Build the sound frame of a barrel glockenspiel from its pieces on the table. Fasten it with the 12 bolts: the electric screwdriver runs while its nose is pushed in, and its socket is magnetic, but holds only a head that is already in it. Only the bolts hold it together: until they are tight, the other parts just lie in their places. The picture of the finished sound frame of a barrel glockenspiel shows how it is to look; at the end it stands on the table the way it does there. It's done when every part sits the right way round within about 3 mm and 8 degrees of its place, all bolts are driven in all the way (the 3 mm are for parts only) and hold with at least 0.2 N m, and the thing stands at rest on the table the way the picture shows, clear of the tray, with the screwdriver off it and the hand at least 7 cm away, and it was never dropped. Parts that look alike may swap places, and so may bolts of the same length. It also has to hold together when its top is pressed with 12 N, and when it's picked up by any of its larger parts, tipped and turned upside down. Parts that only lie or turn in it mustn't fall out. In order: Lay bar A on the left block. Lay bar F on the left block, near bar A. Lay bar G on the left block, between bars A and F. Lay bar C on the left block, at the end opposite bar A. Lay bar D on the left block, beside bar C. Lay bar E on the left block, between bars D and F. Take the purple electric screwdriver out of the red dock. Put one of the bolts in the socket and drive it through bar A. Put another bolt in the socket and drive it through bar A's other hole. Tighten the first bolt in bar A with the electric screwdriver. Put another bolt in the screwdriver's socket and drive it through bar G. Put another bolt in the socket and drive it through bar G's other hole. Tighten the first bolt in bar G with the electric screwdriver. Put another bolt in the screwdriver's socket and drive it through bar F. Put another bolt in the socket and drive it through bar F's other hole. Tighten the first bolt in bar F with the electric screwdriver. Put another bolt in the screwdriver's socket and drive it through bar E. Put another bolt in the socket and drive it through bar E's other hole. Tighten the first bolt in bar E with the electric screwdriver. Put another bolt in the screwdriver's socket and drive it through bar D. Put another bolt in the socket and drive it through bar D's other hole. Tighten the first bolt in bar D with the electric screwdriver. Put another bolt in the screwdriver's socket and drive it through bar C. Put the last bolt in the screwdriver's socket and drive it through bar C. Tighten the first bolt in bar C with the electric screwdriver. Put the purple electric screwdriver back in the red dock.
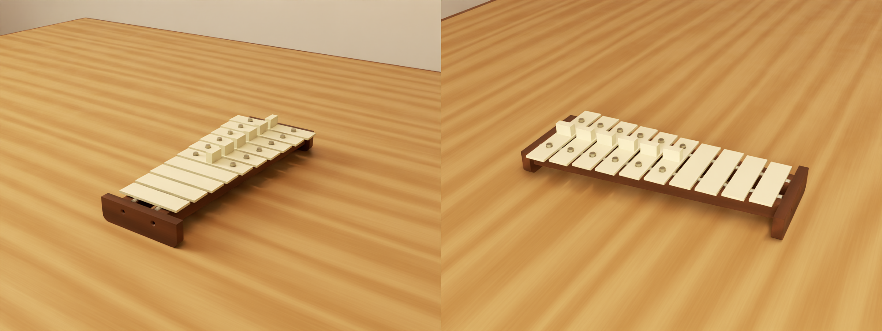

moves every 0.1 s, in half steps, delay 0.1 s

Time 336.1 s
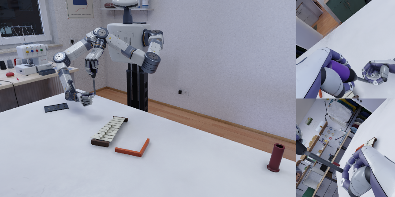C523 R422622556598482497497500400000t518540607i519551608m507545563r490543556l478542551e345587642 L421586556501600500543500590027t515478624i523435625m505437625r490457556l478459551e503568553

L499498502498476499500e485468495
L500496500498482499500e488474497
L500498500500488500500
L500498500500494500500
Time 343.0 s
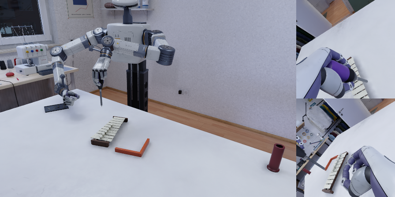C523 R393628555594518471470501405000t517542606i519550608m506543565r490542558l479540553e334576659 L437596527501600500532499595027t514478624i523435625m505437625r490457556l478459551e529561551

R437506518510522526500t502509494i502492493m500500502r500500502l500500501 L536542437499506502500
R438506521511522525500t501500498i500501498m500500504r500497504l501498506 L530536447499504502500
R438508527513522525500t500496500i499506500m500499509r500499507l500499504 L521532461
R441508531513522525500m500500507r500500504l500499503 L512526477498502499500
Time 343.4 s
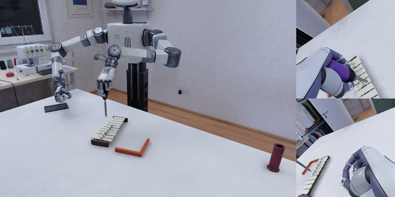C523 R378630558583538458455500411000t517542605i519551607m506544567r490540560l479540555e331573671 L445606515501600500536499593027t514478624i523435625m505437625r490457556l478459551e536564553

R445510535516522524500r500501503l500500502 L507522490
R448512538516520522500t500497501i500502500m500500502r500500502l500499503 L503514497t504467488
R448512543516520522500m500500502l500500502 L503508499
R449512546516522522500r500500502l500500502
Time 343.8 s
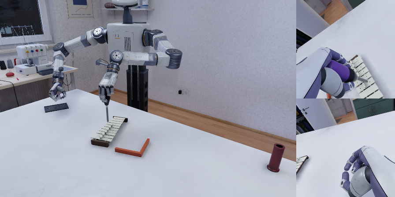C523 R366633566567557452441501419000t517538606i519557608m507543573r490540565l479539558e334578686 L446610512501600500536500593027t515478624i523435625m505437625r490457556l478459551e536566554

R452512549518522523500
R455512552519522521500
R461516553520522520500
R467520555520522520500
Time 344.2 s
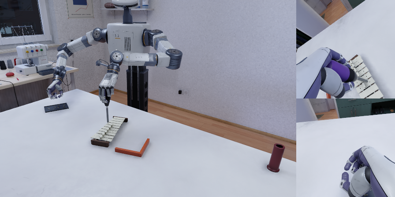C523 R355636577548573451428500430000t517537606i519557608m507543574r490541566l479539560e336578697 L446611512501600500536500593027t515478624i523435625m505437625r490457556l478459551e537566554

R471522557520522520500
R474524559522522519500
R480530557523522517500e498488510
R485534550524520515500
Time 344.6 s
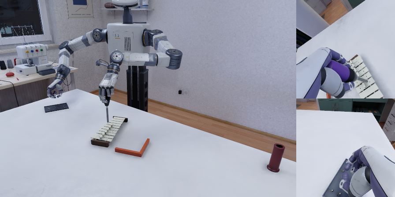C523 R348642589529586458418499443000t517537606i519557608m507543574r490541566l479539560e336575701 L446611512501600500536500593027t515478624i523435625m505437625r490457556l478459551e536566554

R488534543523518512500
R492532534518516508500
R497530523515512506500
R498528514510510507500
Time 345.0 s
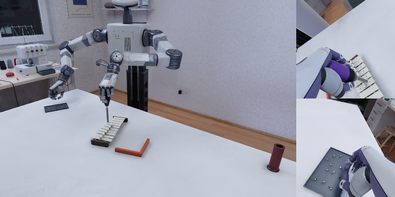C523 R345649598517593468411500454000t517537606i519557608m507543574r490541566l479539560e337578701 L446611512501600500536500593027t515478624i523435625m505437625r490457556l478459551e536566554

R499524508507506505500
R500518504
R499510502
hold
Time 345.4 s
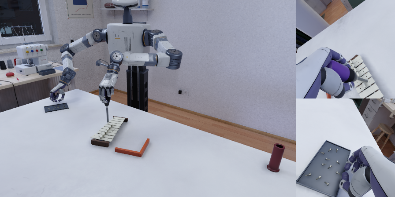C523 R344654600513595471410499457000t517537606i519557608m507543574r490541566l479539560e338581700 L446611512501600500536500593027t515478624i523435625m505437625r490457556l478459551e536566554

hold
R500500500
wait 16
L502500501
L504504502
L506508501i498518494
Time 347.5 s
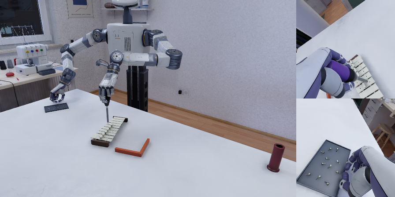C523 R344654600513595471410499457000t517537606i519557608m507543574r490541566l479539560e338581700 L447611512501600500536500593027t515478624i523435625m505437625r490457556l478459551e537566554

L508508501
L506506501
L504504500
hold
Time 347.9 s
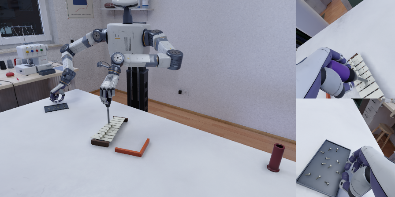C523 R344654600513595471410499457000t517537606i519557608m507543574r490541566l479539560e338581700 L448613512501600500536500593027t515478624i524435625m506437625r490457556l478459551e538567554

L502500501
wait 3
L500498500
hold
L499500502
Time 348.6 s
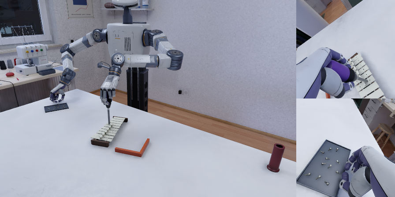C523 R344654600513595471410499457000t517537606i519557608m507543574r490541566l479539560e338581700 L448614512501600500536500593027t515478624i524435625m506437625r490457556l478459551e538567554

L499500502
L500500500
hold
hold
L500500500
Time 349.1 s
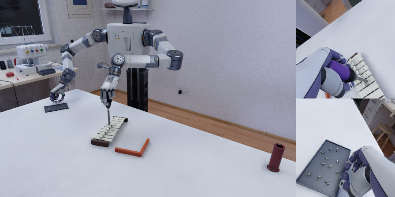C523 R344654600513595471410499457000t517537606i519557608m507543574r490541566l479539560e338581700 L448614512501600500536500593027t515478624i524435625m506437625r490457556l478459551e538567555

Lt504467488
hold
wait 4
Li496518493
Lt505467488
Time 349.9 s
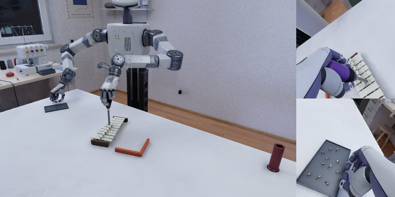C523 R344654600513595471410499457000t517537606i519557608m507543574r490541566l479539560e338581700 L448614512501600500536500593027t515478624i524435625m506437625r490457556l478459551e538567555

hold
Li498518494
Lm500514494
hold
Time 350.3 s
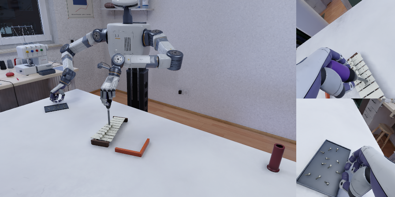C523 R344654600513595471410499457000t517537606i519557608m507543574r490541566l479539560e338581700 L448614512501600500536500593027t516478624i524435625m505437625r490457556l478459551e538567555

Lt503467488
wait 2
L497496501
L495494502
L493492501
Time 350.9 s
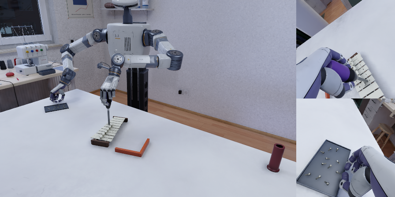C523 R344654600513595471410499457000t517537606i519557608m507543574r490541566l479539560e338581700 L448614512501600500536500593027t515478624i524435625m506437625r490457556l478459551e538567554

L492494503
L492496503
L492500503
L495500502
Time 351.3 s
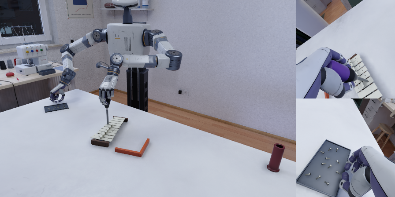C523 R344654600513595471410499457000t517537606i519557608m507543574r490541566l479539560e338581700 L446614512501600500536500593027t515478624i524435625m506437625r490457556l478459551e536567554

L497500503
L499500502
hold
L500500500
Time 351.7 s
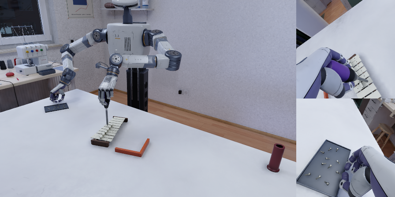C523 R344654600513595471410499457000t517537606i519557608m507543574r490541566l479539560e338581700 L445614513501600500536500593027t515478624i524435625m506437625r490457556l478459551e536568554

hold
hold
hold
hold
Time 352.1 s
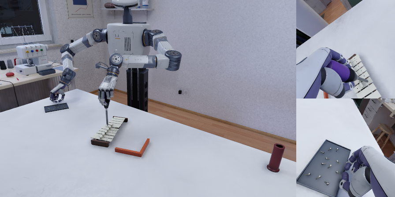C523 R344654600513595471410499457000t517537606i519557608m507543574r490541566l479539560e338581700 L445614513501600500536500593027t515478624i524435625m506437625r490457556l478459551e536568554

hold
hold
hold
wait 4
L502498501
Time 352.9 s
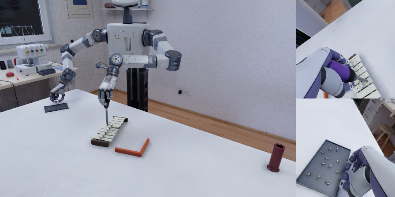C523 R344654600513595471410499457000t517537606i519557608m507543574r490541566l479539560e338581700 L445614513501600500536500593027t515478624i524435625m506437625r490457556l478459551e536568554

L503500499
L505500498
L505500498
hold
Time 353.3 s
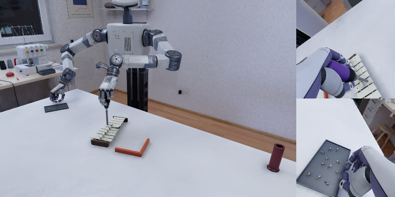C523 R344654600513595471410499457000t517537606i519557608m507543574r490541566l479539560e338581700 L446615512501600500536500593027t515478624i524435625m506437625r490457556l478459551e536568554

L500496500
hold
L497496501
hold
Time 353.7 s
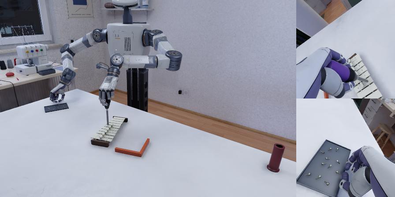C523 R344654600513595471410499457000t517537606i519557608m507543574r490541566l479539560e338581700 L446615512501600500536500593027t515478624i524435625m506437625r490457556l478459551e536568554

hold
hold
hold
hold
hold
Lt503467488
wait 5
L499500502
hold
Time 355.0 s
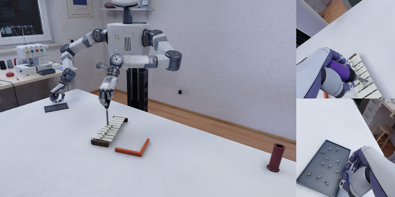C523 R344654600513595471410499457000t517537606i519557608m507543574r490541566l479539560e338581700 L446615512501600500536500593027t515478624i524435625m506437625r490457556l478459551e536568554

hold
L500500500
hold
L500500500
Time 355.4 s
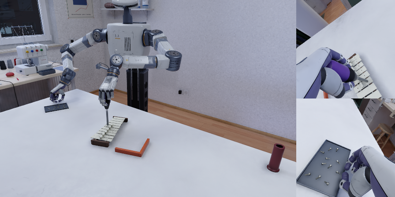C523 R344654600513595471410499457000t517537606i519557608m507543574r490541566l479539560e338581700 L446615512502600500536500593027t515478624i524435625m506437625r490457556l478459551e536568554

L499500502
L499500502
Li497518493
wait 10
L497500501
L496500500
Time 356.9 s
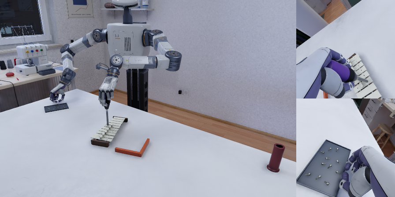C523 R344654600513595471410499457000t517537606i519557608m507543574r490541566l479539560e338581700 L446616513502600500536500593027t515478624i524435625m506437625r490457556l478459551e536568554

L495500502
L496500500501502503500
L496500500
hold
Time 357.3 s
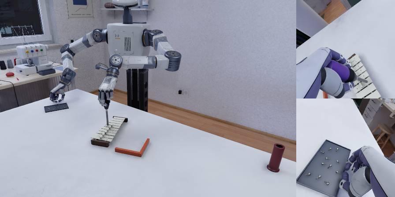C523 R344654600513595471410499457000t517537606i519557608m507543574r490541566l479539560e338581700 L445616513501600500537500593027t514478624i524435625m505437625r490457556l478459551e535569554

L500500500
L503500499
hold
hold
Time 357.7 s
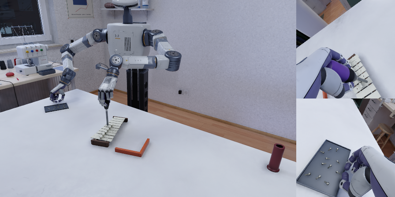C523 R344654600513595471410499457000t517537606i519557608m507543574r490541566l479539560e338581700 L445616512501600500537500593027t514478624i524435625m505437625r490457556l478459551e536569554

hold
hold
hold
Lt505467488
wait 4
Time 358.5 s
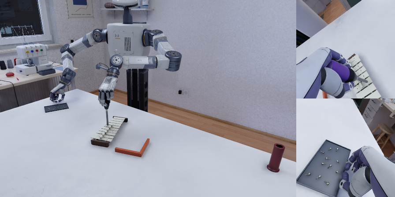C523 R344654600513595471410499457000t517537606i519557608m507543574r490541566l479539560e338581700 L445616512501600500537500593027t514478624i524435625m505437625r490457556l478459551e536569554

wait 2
L501500503
L500500504
L500500504m500514493
L500500504
Lt505467488
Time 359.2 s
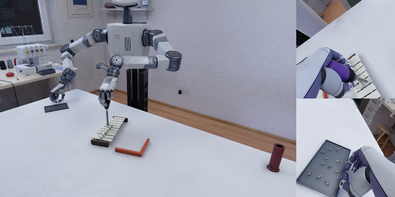C523 R344654600513595471410499457000t517537606i519557608m507543574r490541566l479539560e338581700 L446616513501600499537500593027t514478624i524435625m505437625r490457556l478459551e536569554

hold
L499502497
L500502496
hold
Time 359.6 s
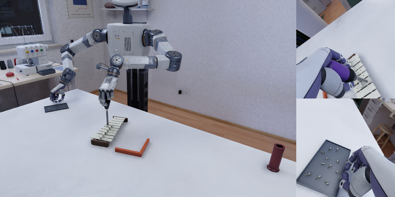C523 R344654600513595471410499457000t517537606i519557608m507543574r490541566l479539560e338581700 L446616513501600499537500593027t515478624i524435625m505437625r490457556l478459551e536569554

hold
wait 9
L500504500
L502508501t505467488
L502510501
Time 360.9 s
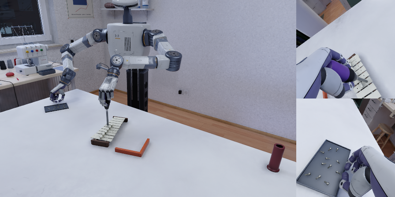C523 R344654600513595471410499457000t517537606i519557608m507543574r490541566l479539560e338581700 L446616513501600500537500593027t515478624i524435625m505437625r490457556l478459551e536569555

L502508501
L503508499
hold
hold
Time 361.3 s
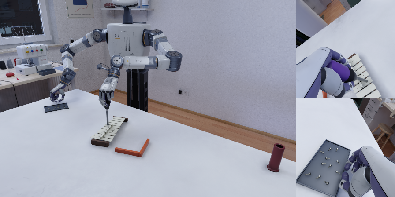C523 R344654600513595471410499457000t517537606i519557608m507543574r490541566l479539560e338581700 L446616513501600499537500593027t515478624i524435625m505437625r490457556l478459551e537569555

hold
hold
L500508500
hold
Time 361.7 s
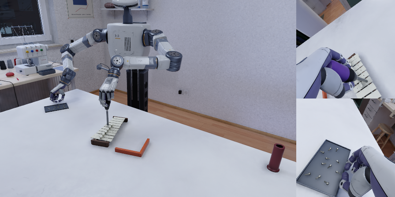C523 R344654600513595471410499457000t517537606i519557608m507543574r490541566l479539560e338581700 L446616513501600499537500593027t515478624i524435625m505437625r490457556l478459551e537569555

hold
hold
L502508501
hold
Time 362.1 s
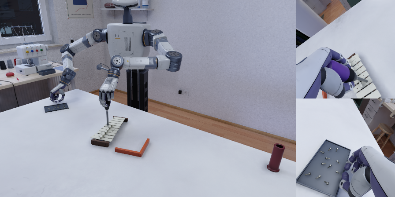C523 R344654600513595471410499457000t517537606i519557608m507543574r490541566l479539560e338581700 L446616513501600499537500593027t515478624i524435625m505437625r490457556l478459551e537569555

hold
hold
hold
hold
